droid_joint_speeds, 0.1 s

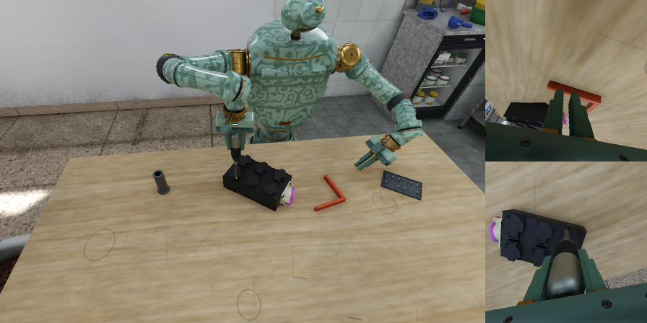R joints 127 52 -100 101 -114 117 18, 515 -277 247, 1 0 -100, -17 -99 0, 34. L joints 52 52 -36 103 122 -96 -11, 509 213 83, 3 -62 -79, 97 21 -12, 10. Torso joints 219. Base. Camera 1116 -328 797, -69 8 -72, 12 99 1

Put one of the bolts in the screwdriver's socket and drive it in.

[0.00, 0.00, 0.00, 0.01, 0.00, 0.00, 0.00, 0.78, 0.00, 0.00, 0.11, 0.04, -0.17, -0.39, -1.24, 0.91, 0.000, 0.000, 0.000, 0.00]
